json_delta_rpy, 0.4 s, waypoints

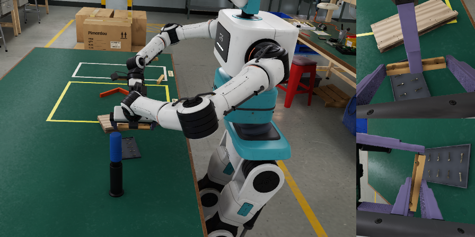R 438 -3 98, 0 70 -72, 0 -72 -70, 18. L 439 4 99, 0 -71 -70, -100 0 0, 128. Base. Camera 421 1133 724, -11 -88 -46, -99 9 7

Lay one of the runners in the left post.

{"right": {"position": {"x": 1.0, "y": -0.9, "z": 0.2}, "rotation": {"roll": 0.1, "pitch": -0.1, "yaw": 0.0}, "grip": 0.00}, "left": {"position": {"x": 1.8, "y": 34.5, "z": 31.1}, "rotation": {"roll": 1.0, "pitch": 0.4, "yaw": 2.6}, "grip": 0.88}}
